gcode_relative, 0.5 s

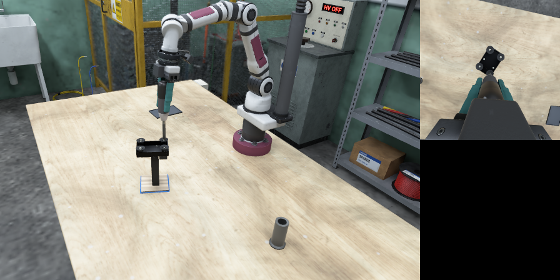R 441 41 296, 14 2 -99, 10 -100 0, 36. Camera 830 913 728, -48 -72 -50, -85 52 6

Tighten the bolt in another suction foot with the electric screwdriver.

G91 G1 X1.0 Y-1.0 Z-2.0 A0.0 B0.0 C0.0 S0.0
